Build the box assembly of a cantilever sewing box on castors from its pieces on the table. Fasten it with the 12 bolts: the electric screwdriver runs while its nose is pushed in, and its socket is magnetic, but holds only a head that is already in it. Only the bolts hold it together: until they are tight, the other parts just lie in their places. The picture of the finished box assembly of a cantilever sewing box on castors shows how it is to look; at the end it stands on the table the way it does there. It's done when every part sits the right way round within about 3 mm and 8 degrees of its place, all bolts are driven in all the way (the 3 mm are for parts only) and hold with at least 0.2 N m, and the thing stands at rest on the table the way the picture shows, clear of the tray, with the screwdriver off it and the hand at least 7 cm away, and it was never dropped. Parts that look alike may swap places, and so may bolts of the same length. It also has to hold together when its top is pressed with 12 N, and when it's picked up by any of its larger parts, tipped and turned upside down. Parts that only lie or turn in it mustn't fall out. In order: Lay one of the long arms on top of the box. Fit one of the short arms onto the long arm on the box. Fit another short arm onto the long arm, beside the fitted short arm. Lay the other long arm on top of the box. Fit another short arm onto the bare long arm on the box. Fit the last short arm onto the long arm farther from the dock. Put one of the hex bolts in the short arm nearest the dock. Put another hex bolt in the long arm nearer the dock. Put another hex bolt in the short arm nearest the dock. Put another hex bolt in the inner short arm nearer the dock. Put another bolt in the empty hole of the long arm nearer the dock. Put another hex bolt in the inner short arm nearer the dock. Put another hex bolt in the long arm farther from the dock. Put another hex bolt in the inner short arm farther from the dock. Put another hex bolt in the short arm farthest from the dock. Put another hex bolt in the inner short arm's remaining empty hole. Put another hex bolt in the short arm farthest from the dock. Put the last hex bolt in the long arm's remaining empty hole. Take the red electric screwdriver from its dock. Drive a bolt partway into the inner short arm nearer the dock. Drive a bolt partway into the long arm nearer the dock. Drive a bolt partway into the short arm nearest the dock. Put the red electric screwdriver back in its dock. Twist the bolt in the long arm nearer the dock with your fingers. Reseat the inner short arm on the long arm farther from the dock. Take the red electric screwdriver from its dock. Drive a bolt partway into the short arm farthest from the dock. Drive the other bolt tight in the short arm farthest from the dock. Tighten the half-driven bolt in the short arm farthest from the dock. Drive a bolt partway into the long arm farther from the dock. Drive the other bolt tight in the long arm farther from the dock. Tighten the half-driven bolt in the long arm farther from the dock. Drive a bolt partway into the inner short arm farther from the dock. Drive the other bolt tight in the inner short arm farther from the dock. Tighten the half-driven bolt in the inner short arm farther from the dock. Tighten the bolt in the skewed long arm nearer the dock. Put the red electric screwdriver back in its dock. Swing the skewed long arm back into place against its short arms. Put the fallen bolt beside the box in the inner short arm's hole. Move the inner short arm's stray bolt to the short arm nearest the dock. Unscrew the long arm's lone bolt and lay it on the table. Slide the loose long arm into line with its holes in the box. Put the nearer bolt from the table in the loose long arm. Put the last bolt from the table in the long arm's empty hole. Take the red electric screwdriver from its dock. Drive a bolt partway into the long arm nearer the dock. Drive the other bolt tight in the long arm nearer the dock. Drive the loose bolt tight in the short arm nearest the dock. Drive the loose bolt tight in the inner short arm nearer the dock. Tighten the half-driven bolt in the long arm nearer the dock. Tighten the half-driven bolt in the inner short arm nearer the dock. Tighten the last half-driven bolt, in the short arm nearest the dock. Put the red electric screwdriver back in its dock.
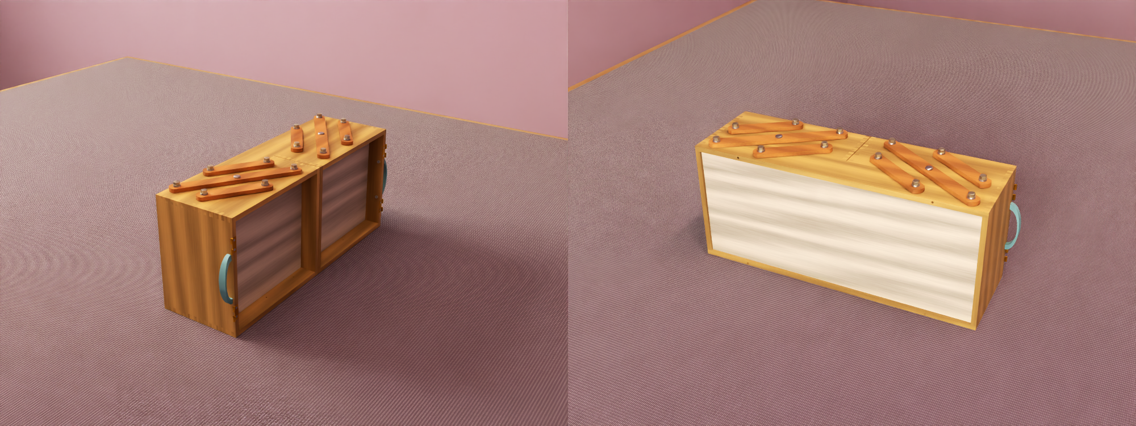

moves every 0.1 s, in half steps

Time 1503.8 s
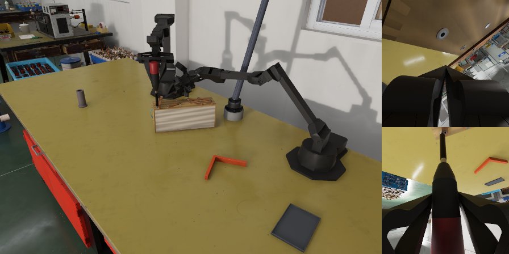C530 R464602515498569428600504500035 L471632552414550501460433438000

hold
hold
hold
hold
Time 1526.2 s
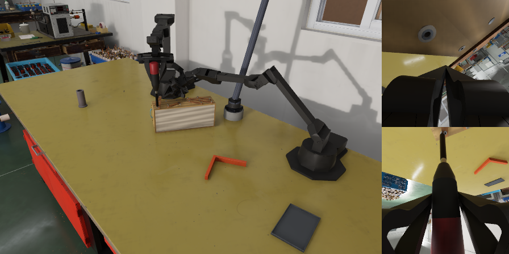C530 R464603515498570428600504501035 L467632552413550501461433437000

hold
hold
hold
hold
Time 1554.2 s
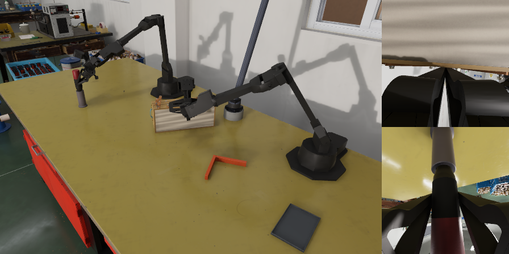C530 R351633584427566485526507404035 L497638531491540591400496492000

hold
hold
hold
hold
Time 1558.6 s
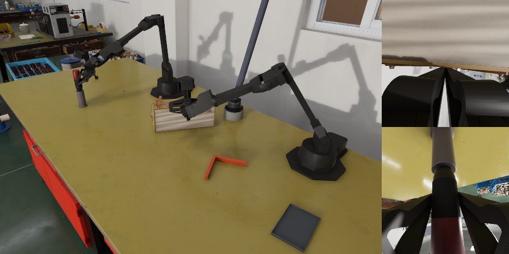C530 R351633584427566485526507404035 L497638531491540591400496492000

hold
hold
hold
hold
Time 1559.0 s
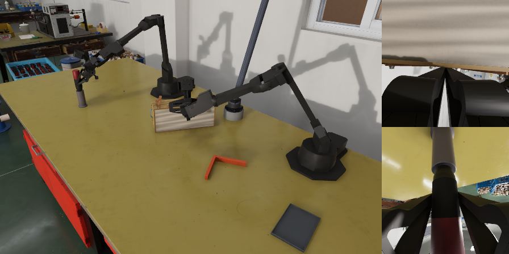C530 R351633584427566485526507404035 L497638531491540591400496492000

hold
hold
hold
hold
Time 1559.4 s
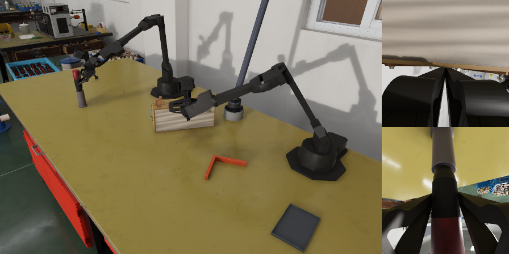C530 R351633584427566485526507404035 L497638531491540591400496492000

hold
hold
hold
hold
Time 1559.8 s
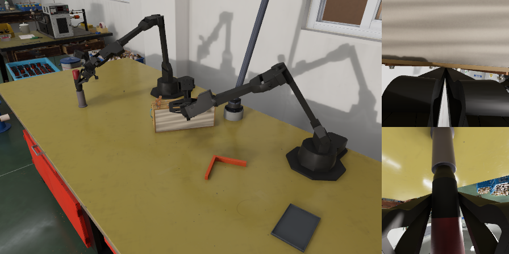C530 R351633584427566485526507404035 L497638531491540591400496492000

hold
hold
hold
hold
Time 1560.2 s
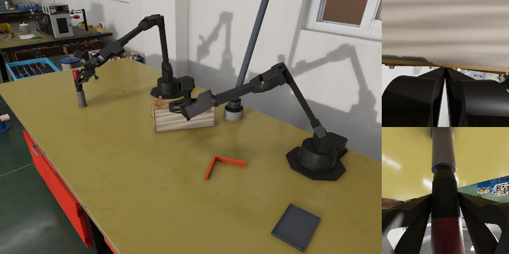C530 R351633584427566485526507404035 L497638531491540591400496492000

hold
hold
hold
hold
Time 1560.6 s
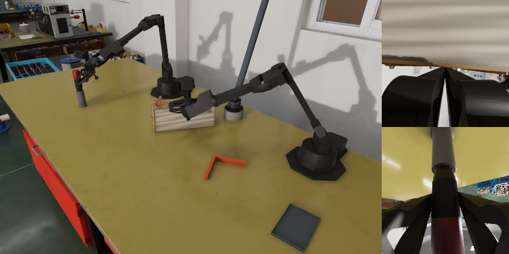C530 R351633584427566485526507404035 L497638531491540591400496492000

hold
hold
hold
hold
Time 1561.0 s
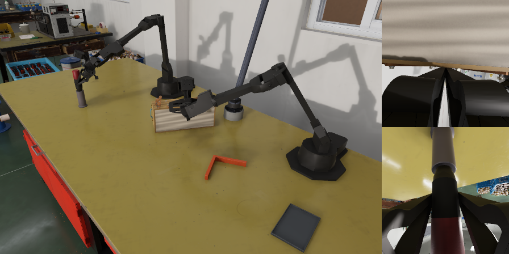C530 R351633584427566485526507404035 L497638531491540591400496492000

hold
hold
hold
hold
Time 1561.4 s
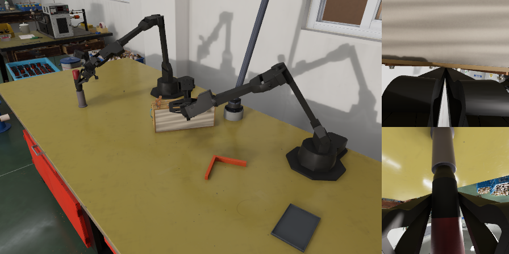C530 R351633584427566485526507404035 L497638531491540591400496492000

hold
hold
hold
hold
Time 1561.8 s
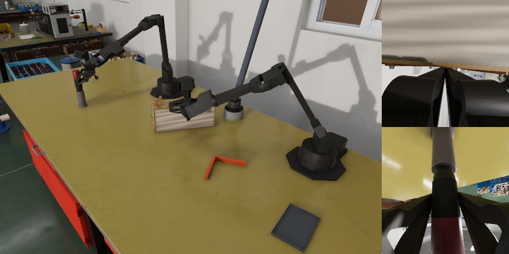C530 R351633584427566485526507404035 L497638531491540591400496492000

hold
hold
hold
hold
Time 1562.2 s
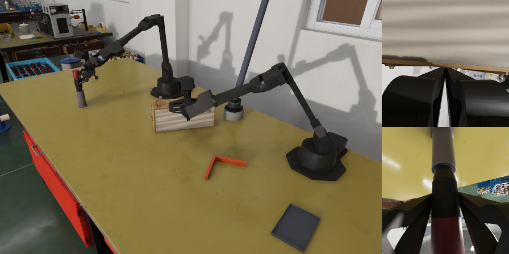C530 R351633584427566485526507404035 L497638531491540591400496492000

hold
hold
hold
hold
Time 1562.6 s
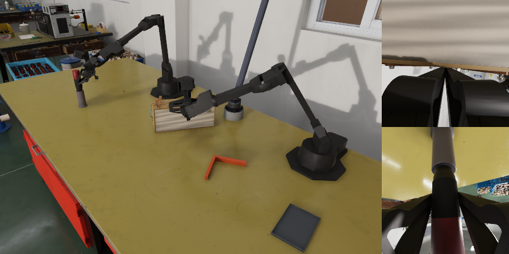C530 R351633584427566485526507404035 L497638531491540591400496492000

hold
hold
hold
hold
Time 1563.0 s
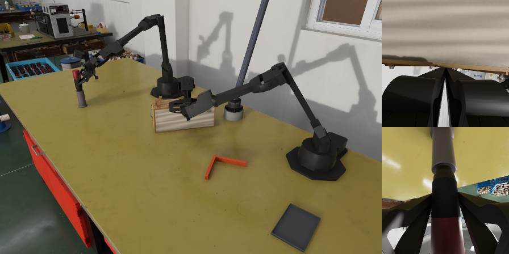C530 R351633584427566485526507404035 L497638531491540591400496492000

hold
hold
hold
hold
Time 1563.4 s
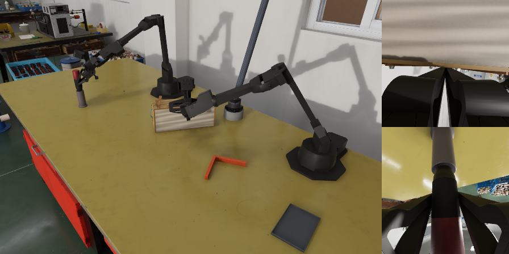C530 R351633584427566485526507404035 L497638531491540591400496492000

hold
hold
hold
hold
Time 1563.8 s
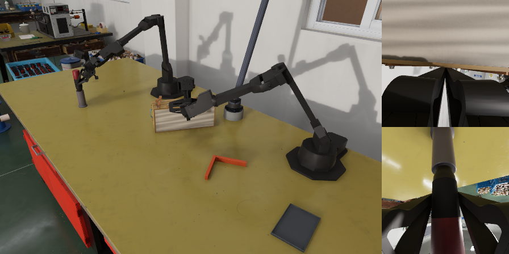C530 R351633584427566485526507404035 L497638531491540591400496492000

hold
hold
hold
hold
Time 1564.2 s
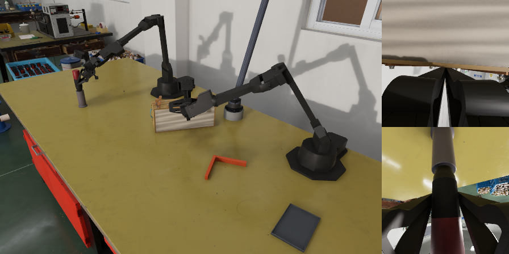C530 R351633584427566485526507404035 L497638531491540591400496492000

hold
hold
hold
hold
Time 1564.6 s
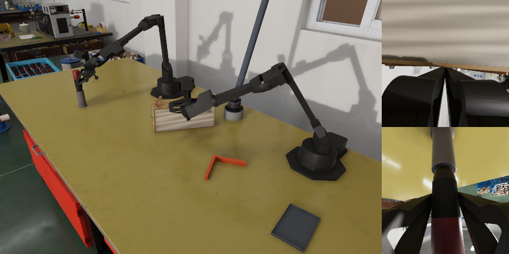C530 R351633584427566485526507404035 L497638531491540591400496492000

hold
hold
hold
hold
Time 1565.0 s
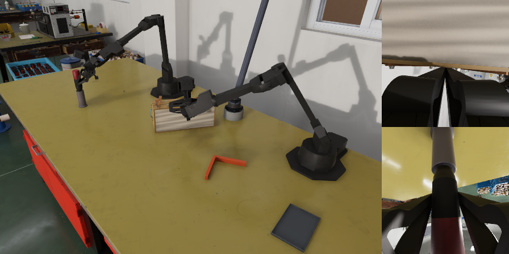C530 R351633584427566485526507404035 L497638531491540591400496492000

hold
hold
hold
R505494489499498502527 L501506498
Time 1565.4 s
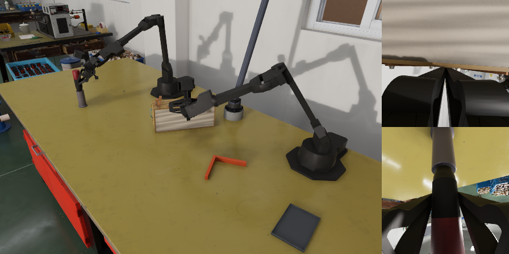C530 R351633584427566485526507404035 L497638531491540591400496492000

L499496497499500502500
R504490491 L497486497501500503500
R505478498498498504500 L496468498502500505500
R510464502498500505500 L496450500501498507500
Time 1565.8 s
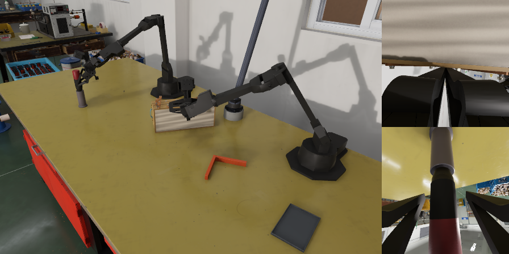C530 R351634584427567485526507404062 L497638531491540591400496492000

R520450504 L495438506500496509500
R530434507 L495426515498490510500
R543430506 L495422531493482510500
R557428506498496505500 L499430546488474508500
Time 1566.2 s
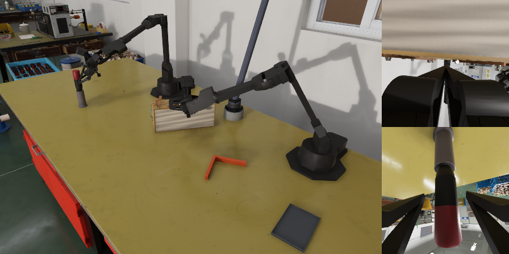C530 R355629586426566485526507404062 L496635532486542590401496487000

R570432500499494502500 L500448555486468507500
R580436492503490499460 L497466556484466506500
R594448481507486494500 L495482546486470507500
R606458468510480491500 L493492534489476506500
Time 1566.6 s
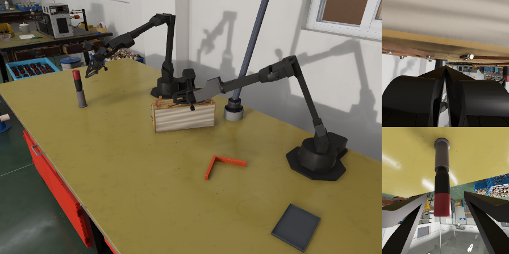C530 R366622586428568484529509405052 L496635540472551581405495470000

R615470457514476489500 L496498520
R620480451517470486500 L496498509498494505500
R624484448518466484500 L497496503
R624484448519464482500 L499500502
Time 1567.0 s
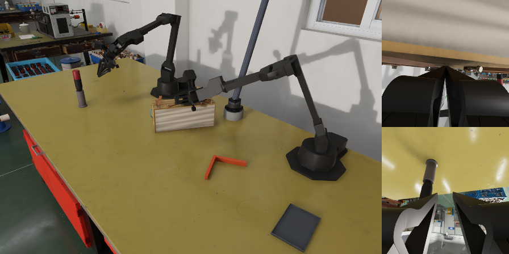C530 R385620579437576482544515412022 L495637542467553578407493465000

R624486448519462482500 L500504500499498502500
R625488446520460480500 L499506497
R627488445520456480500
R629486441520454480500
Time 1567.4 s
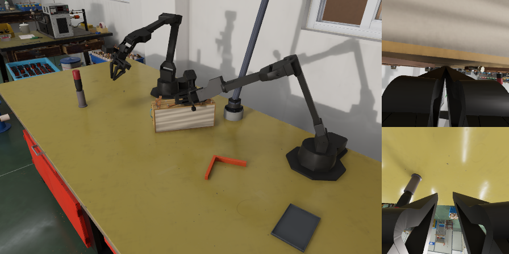C530 R405622572452586481564520426022 L495637542466553578407492465000

R629484441520452480500
R629486441522452481500
R630490444522450479500
R630494444522448479500
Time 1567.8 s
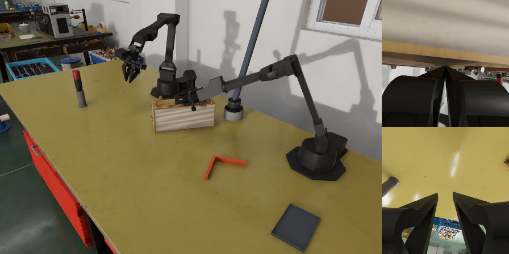C530 R425622564468593483583520448022 L495637542466553578407492465000

R631492442522446479500
R631492442522446479500
R631490442522444479500
R625492446521446478500
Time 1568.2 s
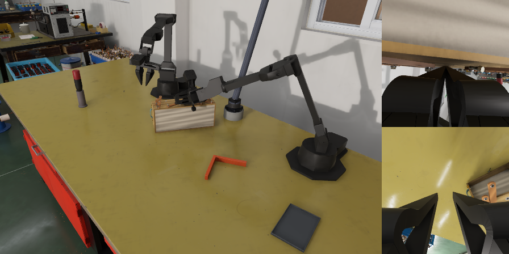C530 R446623556483598491596514478022 L495637542466553578407492465000

R608498454517452481500
R591504464515460485500
R568508471511468490500
R547508477506478492500
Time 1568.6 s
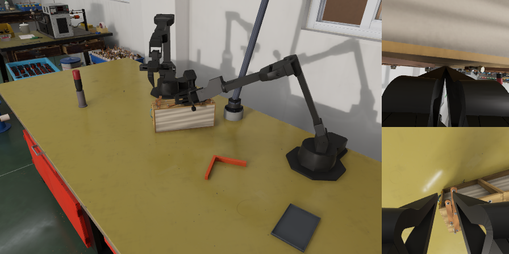C530 R461626551494600499600506503022 L495637542466553578407492465000

R529504480
R514498482495494498500
R507492484
R507488485494496499500
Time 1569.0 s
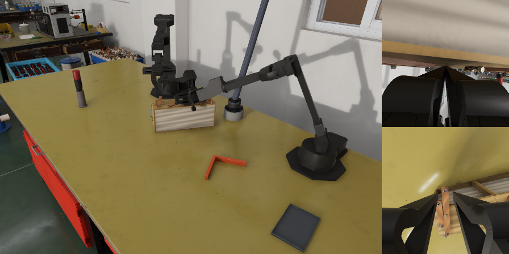C530 R464628549496600501600504507022 L495637542466553578407492465000

R505488489
hold
hold
hold
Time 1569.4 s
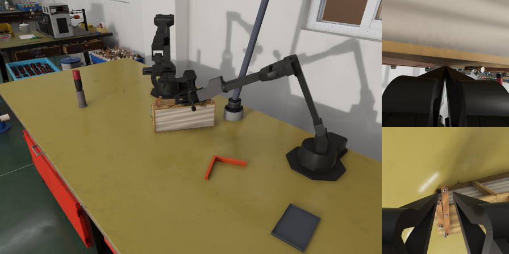C530 R464628549496600501600504508022 L495637543466553578407492465000

hold
hold
hold
hold
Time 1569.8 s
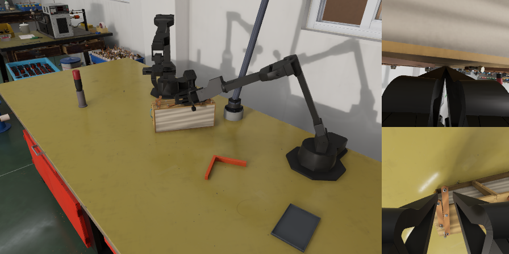C530 R464628549496600501600504508022 L495637543466552578407492465000

hold
hold
hold
hold
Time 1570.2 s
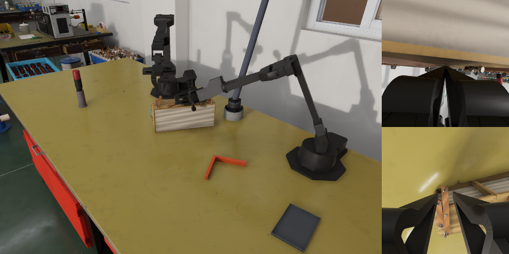C530 R464628549496600501600504508022 L495637543466552578407492465000

hold
hold
hold
hold
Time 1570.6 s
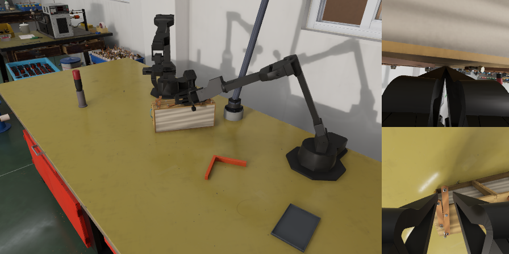C530 R464628549496600501600504508022 L495637543466552578407492465000

hold
hold
hold
hold
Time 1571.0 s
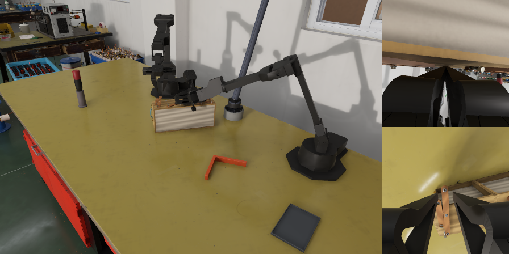C530 R464628549496600501600504508022 L495637543466552578407492465000

hold
hold
hold
hold
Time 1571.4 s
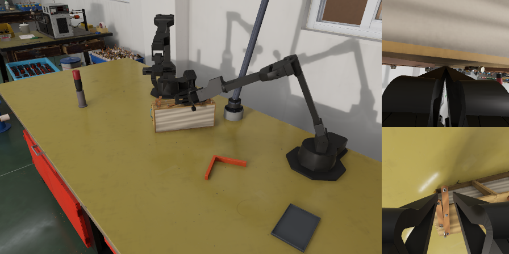C530 R464628549496600501600504508022 L495637543466552578407492465000

hold
hold
hold
hold
